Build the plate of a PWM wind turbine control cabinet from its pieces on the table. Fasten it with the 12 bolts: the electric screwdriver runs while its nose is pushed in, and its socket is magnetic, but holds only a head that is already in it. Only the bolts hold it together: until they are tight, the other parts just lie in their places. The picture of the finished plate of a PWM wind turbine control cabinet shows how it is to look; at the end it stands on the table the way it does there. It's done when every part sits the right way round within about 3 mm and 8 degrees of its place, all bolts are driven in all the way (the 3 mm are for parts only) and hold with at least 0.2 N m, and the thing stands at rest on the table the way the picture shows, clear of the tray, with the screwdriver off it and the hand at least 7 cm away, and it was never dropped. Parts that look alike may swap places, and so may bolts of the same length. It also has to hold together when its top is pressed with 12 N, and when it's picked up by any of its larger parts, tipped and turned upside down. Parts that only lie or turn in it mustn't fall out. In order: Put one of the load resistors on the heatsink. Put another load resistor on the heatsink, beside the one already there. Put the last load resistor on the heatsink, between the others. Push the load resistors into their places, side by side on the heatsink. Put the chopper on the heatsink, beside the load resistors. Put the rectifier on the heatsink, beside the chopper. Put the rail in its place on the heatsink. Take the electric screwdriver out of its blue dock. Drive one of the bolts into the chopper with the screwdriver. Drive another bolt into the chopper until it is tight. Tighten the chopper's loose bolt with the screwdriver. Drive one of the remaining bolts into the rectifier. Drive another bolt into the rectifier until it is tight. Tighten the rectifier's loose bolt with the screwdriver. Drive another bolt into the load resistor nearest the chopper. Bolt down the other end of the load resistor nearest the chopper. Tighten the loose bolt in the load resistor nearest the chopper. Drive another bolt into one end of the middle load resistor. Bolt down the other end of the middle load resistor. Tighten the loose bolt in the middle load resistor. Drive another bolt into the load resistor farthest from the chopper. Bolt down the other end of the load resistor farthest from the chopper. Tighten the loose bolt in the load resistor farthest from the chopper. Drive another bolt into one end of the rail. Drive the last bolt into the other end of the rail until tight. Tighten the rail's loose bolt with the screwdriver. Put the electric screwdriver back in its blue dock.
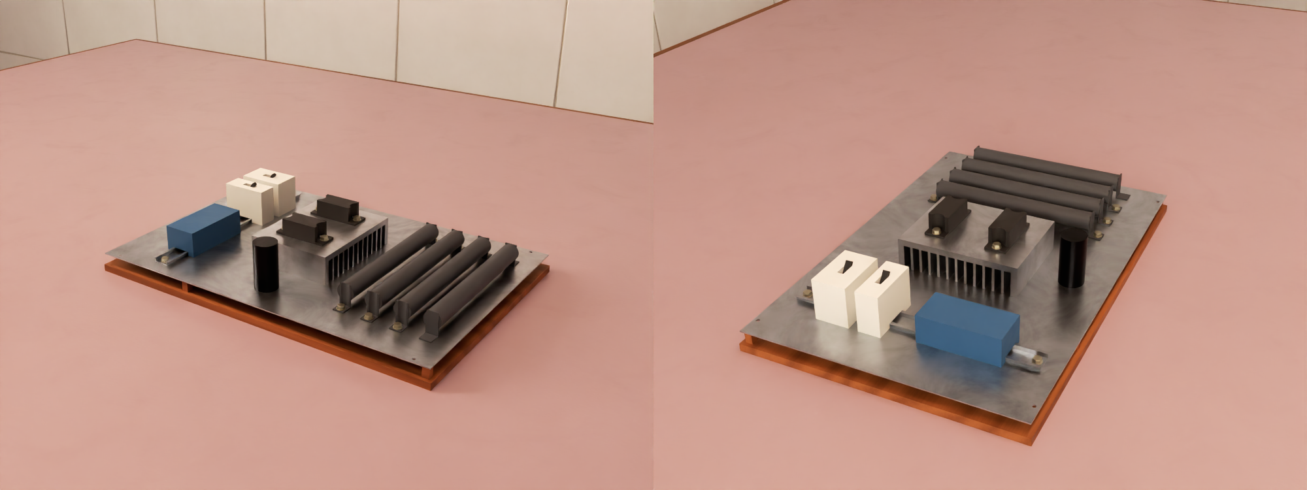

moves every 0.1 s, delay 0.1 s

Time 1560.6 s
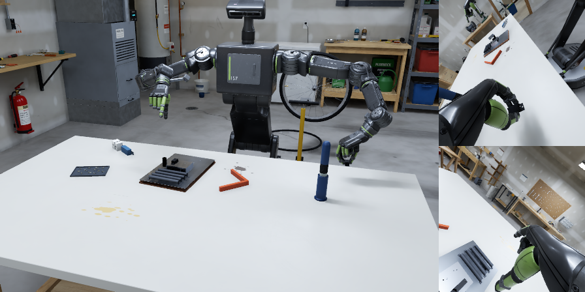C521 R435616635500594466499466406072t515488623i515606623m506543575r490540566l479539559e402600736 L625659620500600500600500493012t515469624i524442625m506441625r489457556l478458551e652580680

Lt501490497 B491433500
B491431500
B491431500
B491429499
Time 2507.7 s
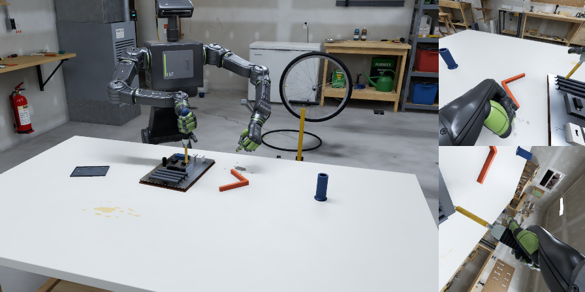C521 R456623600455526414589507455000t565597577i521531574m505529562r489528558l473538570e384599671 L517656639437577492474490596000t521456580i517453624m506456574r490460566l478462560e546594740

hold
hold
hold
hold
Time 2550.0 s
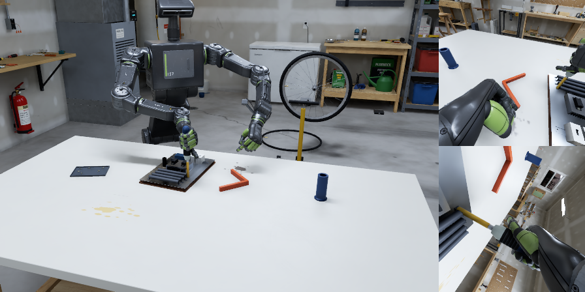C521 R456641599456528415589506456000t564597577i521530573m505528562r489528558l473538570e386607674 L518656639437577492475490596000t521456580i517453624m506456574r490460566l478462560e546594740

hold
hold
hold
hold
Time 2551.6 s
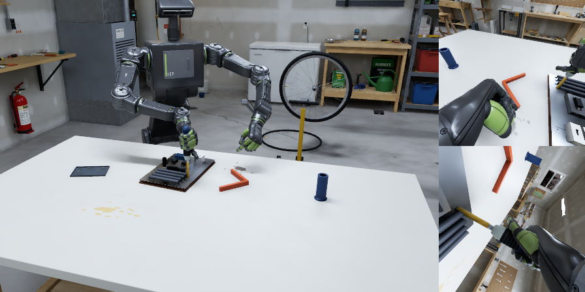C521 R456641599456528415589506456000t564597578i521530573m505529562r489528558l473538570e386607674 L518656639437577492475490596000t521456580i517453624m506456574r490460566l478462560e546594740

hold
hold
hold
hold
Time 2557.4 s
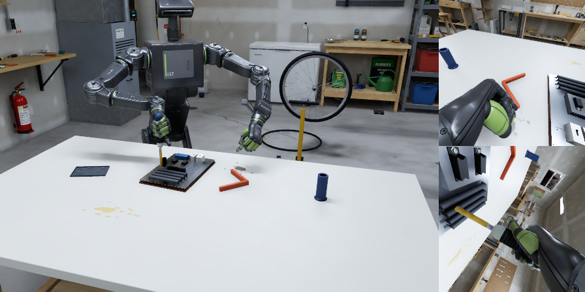C521 R427632612456527414589507456000t565597578i521530573m505529562r489528558l473538570e355601678 L517656639437577492475490596000t521456580i517453624m506456574r490460566l478462560e546594740

R490506505
R495505503
R498502502
hold
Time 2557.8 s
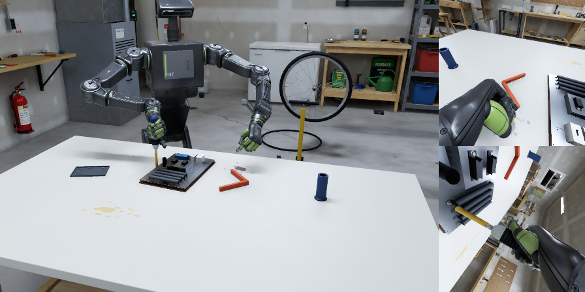C521 R423634613456527415589507456000t565597578i521530573m505529562r489528558l473538570e351601680 L517656639437577492475489596000t521456580i517453624m506456574r490460566l478462560e546594740

hold
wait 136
R499502501
R499505501
R500506501500500499500
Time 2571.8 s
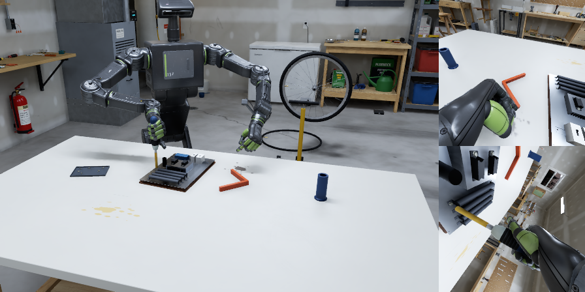C521 R422636613455527415589507455000t565597578i521530573m505529562r489528558l473538570e351601680 L517656639437577492475490596000t521456580i517453624m506456574r490460566l478462560e546594740

R501505500
R501504501
R501502502
hold
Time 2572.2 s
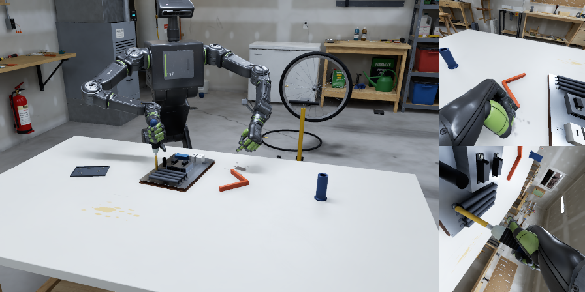C521 R422638613456527415589506455000t565597578i521530573m505529562r489528558l473538570e351603681 L517656639437577492474490596000t521456580i517453624m506456574r490460566l478462560e546594740

R500499501
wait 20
R501498502
R501499502
hold
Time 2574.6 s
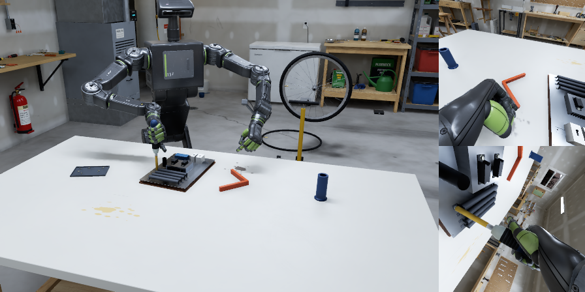C521 R423639613456527415589506455000t565597578i521530573m505529562r489528558l473538570e352603681 L517656639437577492475490596000t521456580i517453624m506456574r490460566l478462560e546594740

R500500501
R500499500
hold
hold
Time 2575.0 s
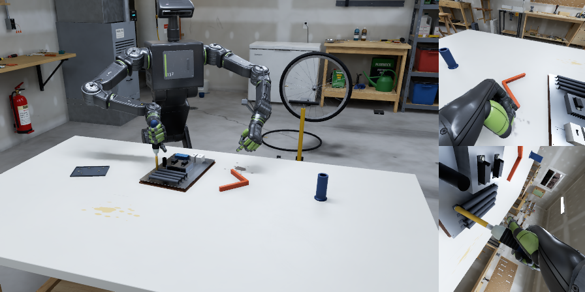C521 R423639613456527415589506455000t565597578i521530573m505529562r489528558l473538570e352603681 L517656639437577492474490596000t521456580i517453624m506456574r490460566l478462560e546594740

R501499501
R501499502
hold
R500499502
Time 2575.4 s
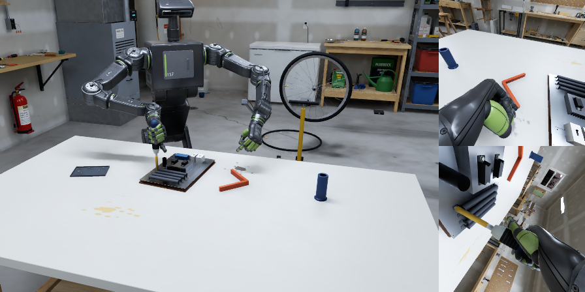C521 R423639613456527415589506455000t565597578i521530573m505529562r489528558l473538570e352603681 L517656639437577492475490596000t521456580i517453624m506456574r490460566l478462560e546594740

hold
R499499502
hold
R499499501
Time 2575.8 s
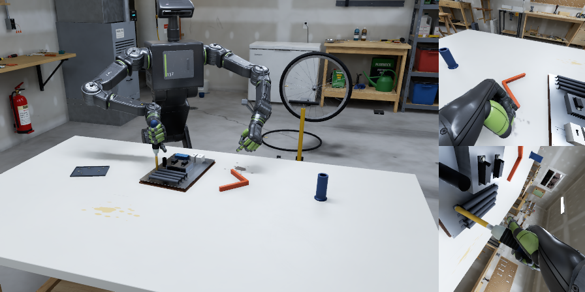C521 R423639613456527415589506455000t565597578i521530573m505529562r489528558l473538570e352603681 L517656639437577492475490596000t521456580i517453624m506456574r490460566l478462560e546594740

hold
R500499500
R500500500
R500501500
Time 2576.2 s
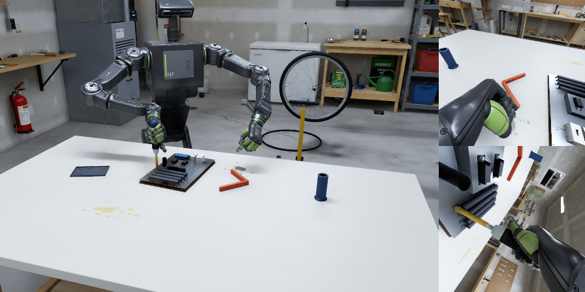C521 R423639613456527415589506455000t565597578i521530573m505529562r489528558l473538570e352603681 L517656639437577492475490596000t521456580i517453624m506456574r490460566l478462560e546594740

R499503500
hold
R499503500
R499504500
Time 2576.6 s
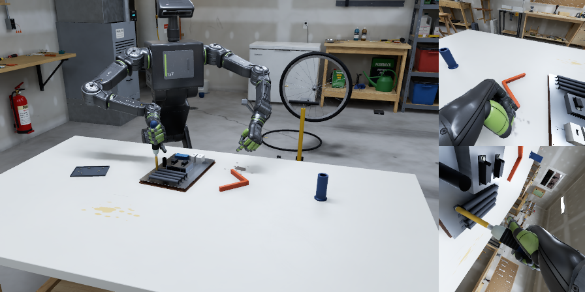C521 R423640613456528415589506456000t565597578i521530573m505528562r489528558l473538570e352603681 L517656639437577492475490596000t521456580i517453624m506456574r490460566l478462560e546594740

R500505501
R500504501
hold
hold
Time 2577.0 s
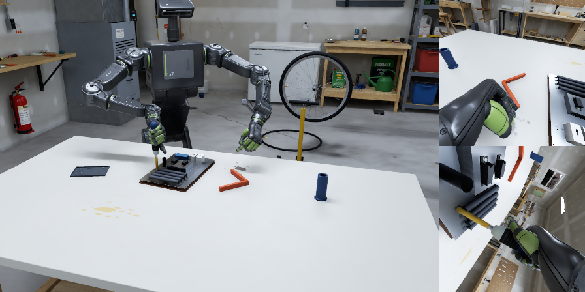C521 R423641612456528415589506456000t565597578i521530573m505528562r489528558l473538570e352604681 L517656639437577492475490596000t521456580i517453624m506456574r490460566l478462560e546594740

hold
hold
hold
hold
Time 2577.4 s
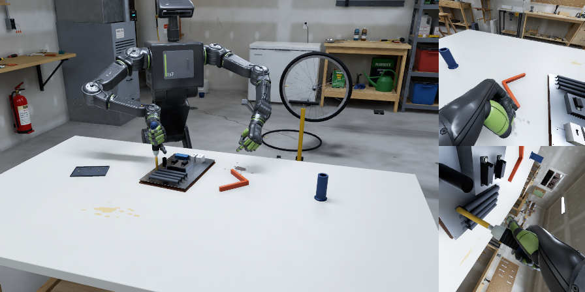C521 R423641612456528415589506456000t565597578i521530573m505528562r489528558l473538570e352604681 L517656639437577492475490596000t521456580i517453624m506456574r490460566l478462560e546594740

hold
hold
hold
hold
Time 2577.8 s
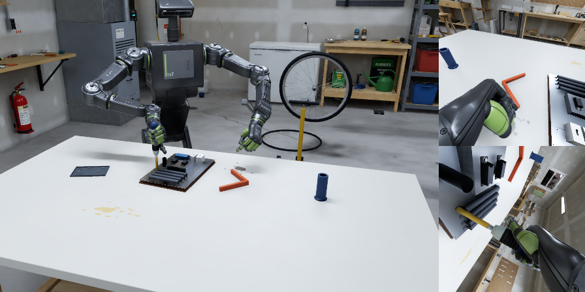C521 R423641612456528415589506456000t565597578i521530573m505528562r489528558l473538570e352604681 L517656639437577492475490596000t521456580i517453624m506456574r490460566l478462560e546594740

hold
hold
hold
hold
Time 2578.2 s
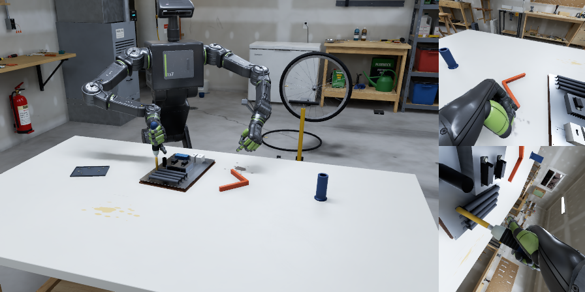C521 R423641612456528415590506456000t565597578i521531573m505529562r489528558l473538570e352604681 L517656639437577492475490596000t521456580i517453624m506456574r490460566l478462560e546594740

Ri500499495
hold
hold
hold
hold
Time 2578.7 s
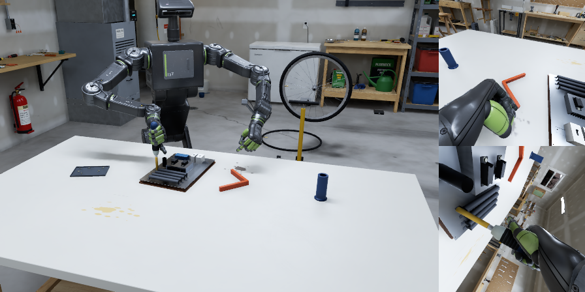C521 R423641612456528415589506456000t565597578i521530573m505528562r489528558l473538570e352604681 L517656639437577492474490596000t521456580i517453624m506456574r490460566l478462560e546594740

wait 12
R499500501
R499496502
R499494502
R500494502
